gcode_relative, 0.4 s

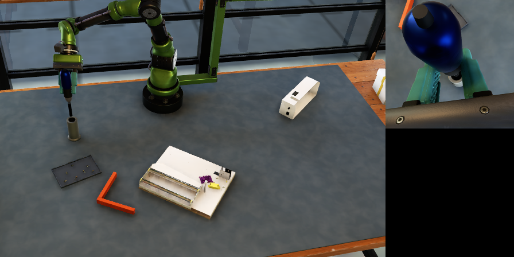R 157 -370 219, 69 -12 -71, -17 -99 0, 29. Camera 1477 -307 1243, -70 21 -68, 23 97 7

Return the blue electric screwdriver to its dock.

G91 G1 X0.3 Y0.4 Z-10.5 A0.0 B0.0 C0.0 S0.2
